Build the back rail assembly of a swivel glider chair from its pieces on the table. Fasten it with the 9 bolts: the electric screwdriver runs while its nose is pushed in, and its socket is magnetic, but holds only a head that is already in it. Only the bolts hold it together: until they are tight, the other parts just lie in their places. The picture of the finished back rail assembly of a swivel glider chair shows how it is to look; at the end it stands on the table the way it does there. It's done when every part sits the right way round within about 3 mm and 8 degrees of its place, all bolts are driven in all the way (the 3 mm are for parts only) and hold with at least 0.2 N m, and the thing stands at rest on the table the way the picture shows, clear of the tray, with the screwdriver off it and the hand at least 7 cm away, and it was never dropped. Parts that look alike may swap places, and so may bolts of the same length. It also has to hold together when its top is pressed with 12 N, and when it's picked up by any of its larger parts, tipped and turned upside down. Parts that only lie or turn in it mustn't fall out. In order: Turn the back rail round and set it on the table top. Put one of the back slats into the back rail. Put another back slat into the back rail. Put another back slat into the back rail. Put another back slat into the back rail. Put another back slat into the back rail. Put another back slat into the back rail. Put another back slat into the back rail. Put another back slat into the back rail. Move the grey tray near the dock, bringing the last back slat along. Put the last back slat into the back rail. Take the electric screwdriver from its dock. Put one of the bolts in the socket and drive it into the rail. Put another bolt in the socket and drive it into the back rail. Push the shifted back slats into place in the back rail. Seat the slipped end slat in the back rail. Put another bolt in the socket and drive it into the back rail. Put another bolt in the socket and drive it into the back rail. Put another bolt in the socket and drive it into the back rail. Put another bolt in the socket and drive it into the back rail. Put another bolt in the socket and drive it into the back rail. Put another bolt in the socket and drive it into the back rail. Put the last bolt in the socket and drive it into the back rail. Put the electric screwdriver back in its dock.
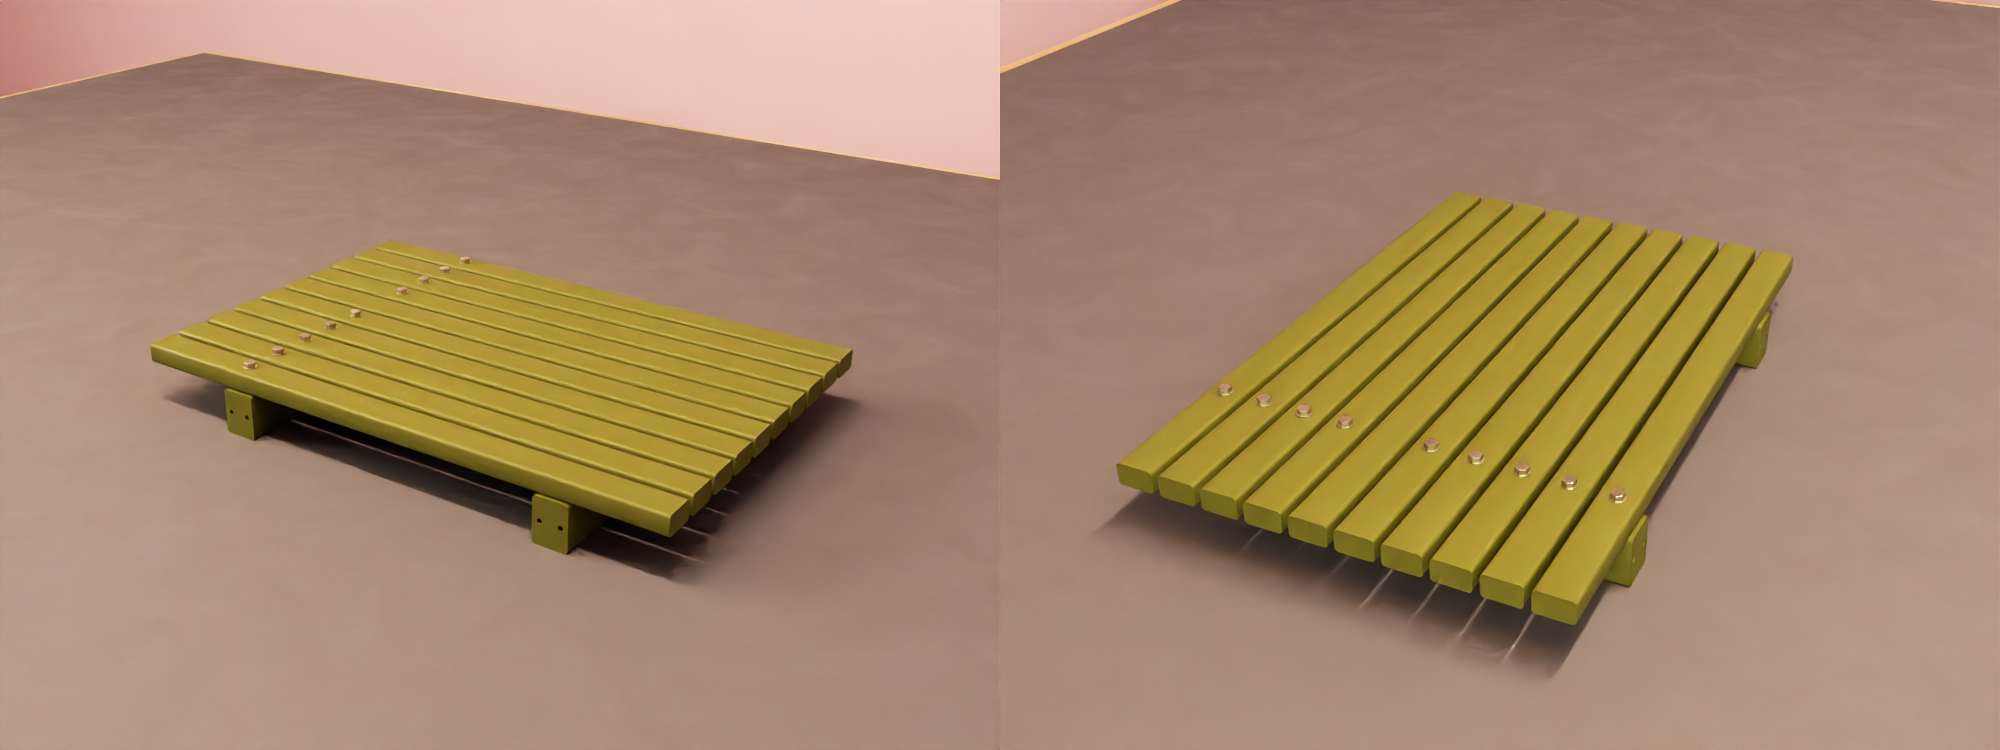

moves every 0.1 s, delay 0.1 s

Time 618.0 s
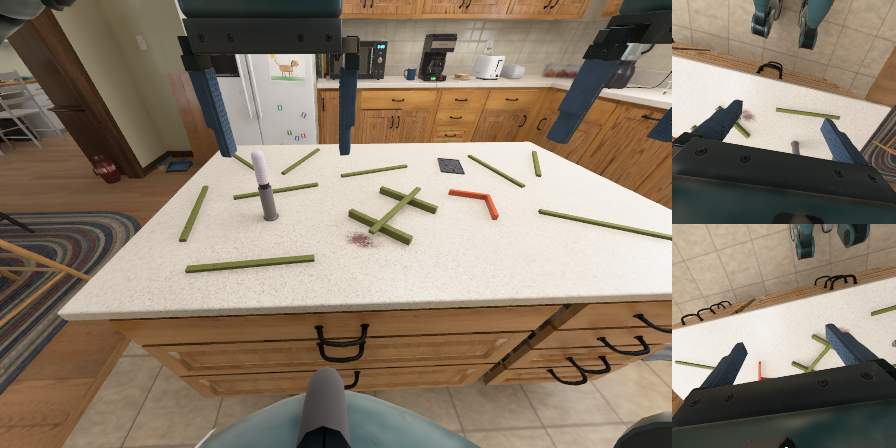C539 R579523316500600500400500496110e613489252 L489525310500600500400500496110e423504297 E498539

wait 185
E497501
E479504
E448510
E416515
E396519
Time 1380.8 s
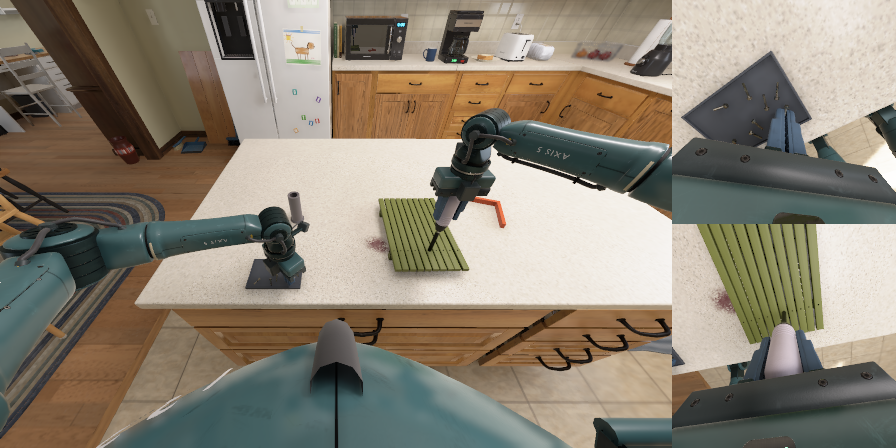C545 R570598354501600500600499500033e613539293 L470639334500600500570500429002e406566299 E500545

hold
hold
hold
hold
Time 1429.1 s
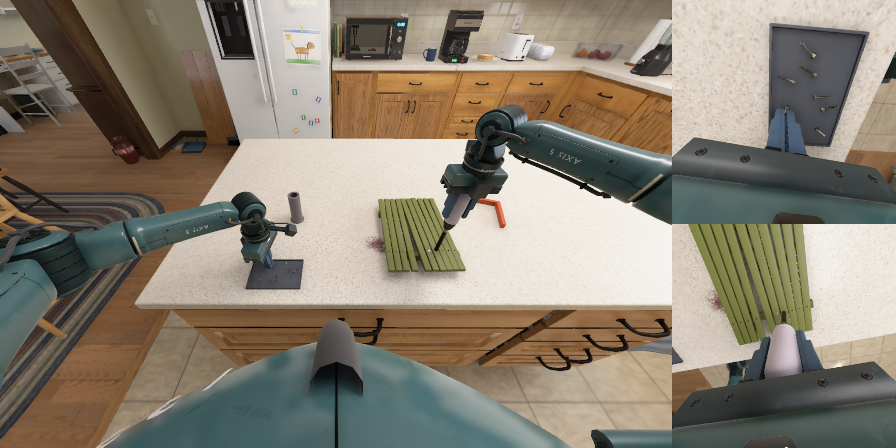C545 R575597354499600500600501501033e615545290 L453640346500600500484500401002e401566296 E500545

hold
hold
hold
hold
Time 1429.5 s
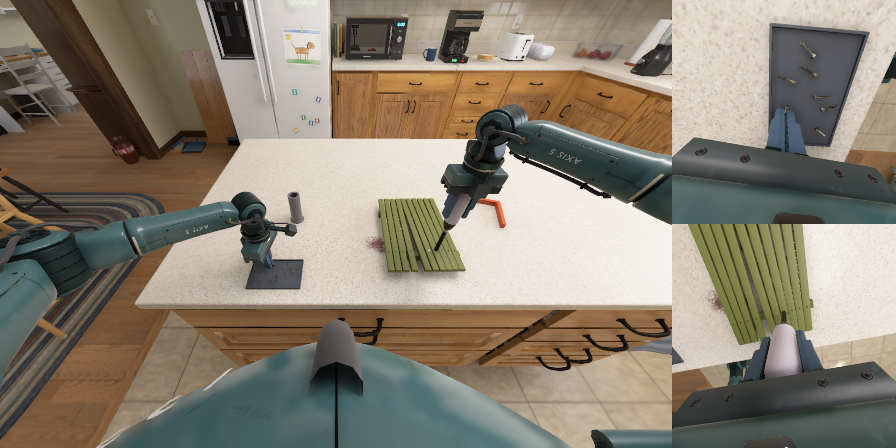C545 R575597354499600501600501501033e615544290 L453640346500600500484500401002e401566296 E500545

hold
hold
hold
hold
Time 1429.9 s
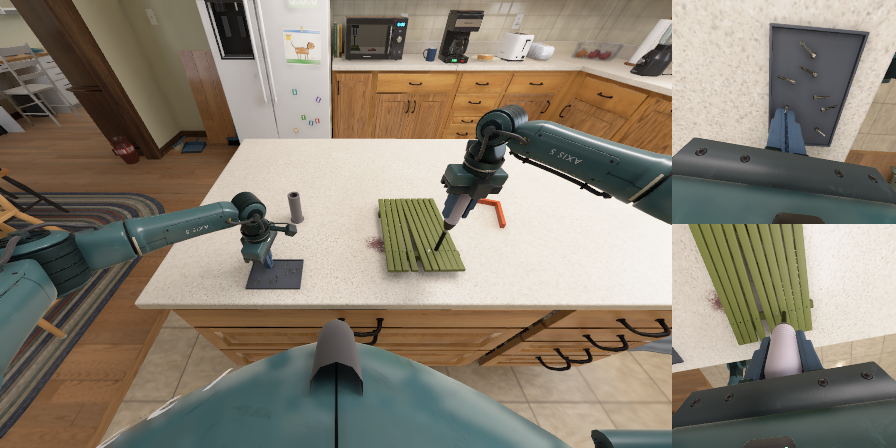C545 R575597354499600501600501501033e615544290 L453640346500600500484500401002e401566296 E500545

hold
hold
hold
hold
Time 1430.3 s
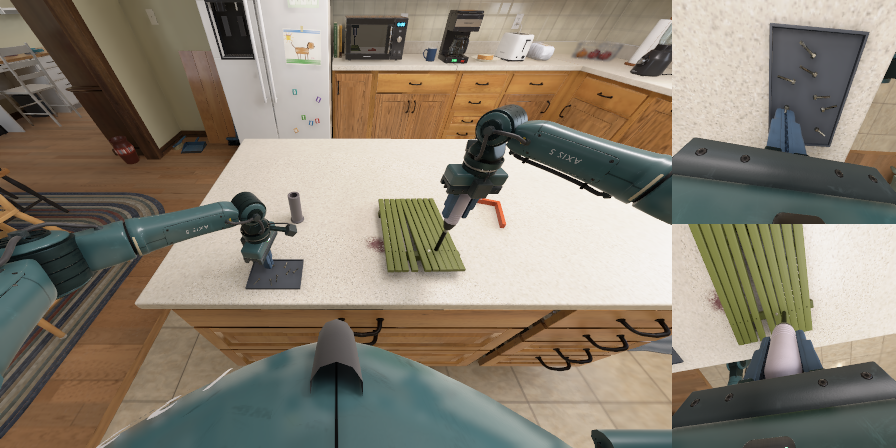C545 R575597354499600501600501501033e615544290 L453640346500600500484500401002e401566296 E500545

hold
hold
hold
hold
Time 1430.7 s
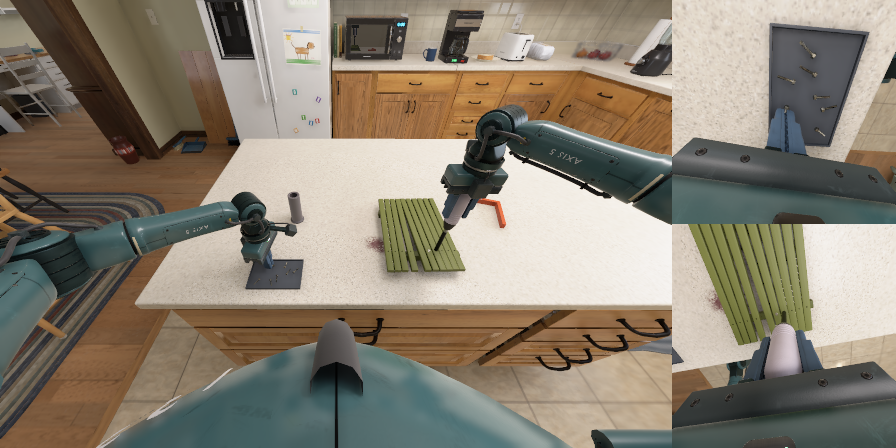C545 R575597354499600501600501501033e615544290 L453640346500600500484500401002e401566296 E500545

hold
hold
hold
hold
